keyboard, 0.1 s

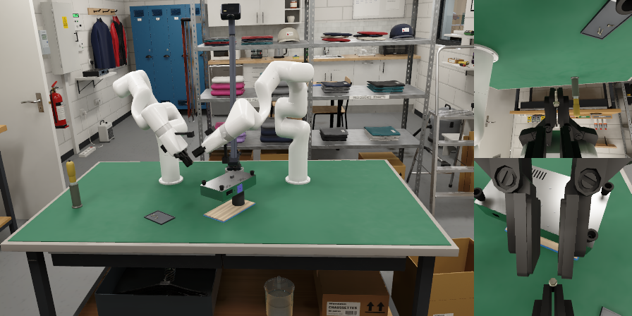R -236 574 1695, 57 81 -15, -27 2 -96, 2. L -180 529 1681, -78 57 27, -32 0 -95, 13. Camera 797, -1 32 95, 100 3 0

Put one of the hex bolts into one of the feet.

R> d1 x2 L> a2 f4 q1
